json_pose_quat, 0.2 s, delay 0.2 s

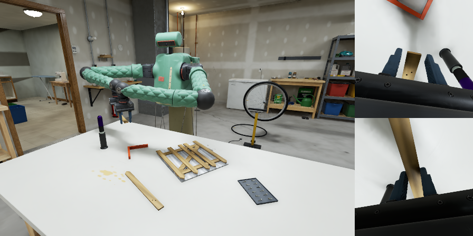R 582 -144 179, 0 1 -100, -86 50 0, 26. L 681 24 175, 0 -1 -100, 86 -51 0, 46. Base. Camera 1441 839 539, -83 -47 -31, -49 87 0
{"right": {"position": [0.582, -0.144, 0.179], "rotation": [0.003, -0.499, 0.867, 0.002], "gripper": 0.026}, "left": {"position": [0.681, 0.024, 0.175], "rotation": [0.004, 0.868, 0.496, -0.003], "gripper": 0.046}, "base": [0.000, 0.000, 0.000]}

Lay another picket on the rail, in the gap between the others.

{"right": {"gripper": 0.000}, "left": {"rotation": [0.003, 0.868, 0.496, -0.003], "gripper": 0.006}}
